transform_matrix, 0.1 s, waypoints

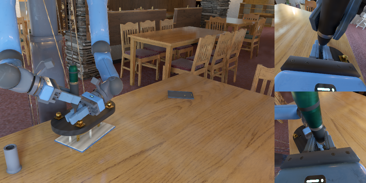R 528 -107 216, 11 87 -48, 99 -14 -4, 30. L 530 -126 140, 23 -93 -30, -97 -25 4, 14. Base. Camera 1292 -403 573, -74 55 -38, 58 81 3
right matrix: 0.102 0.989 0.107 0.528 0.467 -0.142 0.873 -0.107 0.879 -0.039 -0.476 0.216; gripper: 0.030
left matrix: 0.109 -0.967 0.230 0.530 -0.279 -0.252 -0.927 -0.126 0.954 0.037 -0.298 0.140; gripper: 0.014
base: 0.000 0.000 0.000

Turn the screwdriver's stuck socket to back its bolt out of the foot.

right matrix: 0.091 0.990 0.111 0.527 0.451 -0.141 0.882 -0.108 0.888 -0.030 -0.459 0.216; gripper: 0.000
left matrix: 0.113 -0.960 0.256 0.531 -0.287 -0.279 -0.917 -0.126 0.951 0.030 -0.307 0.140; gripper: 0.000
